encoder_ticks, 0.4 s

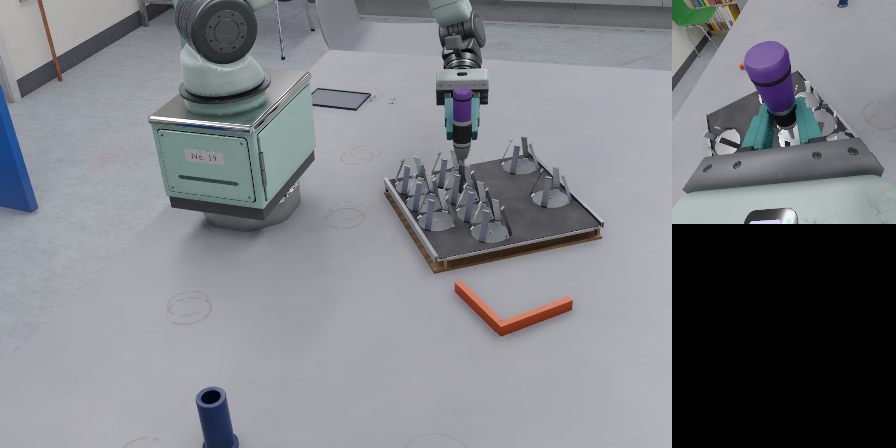R joints -46 55 -7 104 -50 68 -23, 400 91 161, 21 -84 -50, -97 -24 0, 33. Camera 714 -1230 812, -34 78 -52, 93 36 -7
1521,2671,1971,3237,1476,2817,1791,33

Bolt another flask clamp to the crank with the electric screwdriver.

1521,2676,1971,3234,1476,2816,1792,0
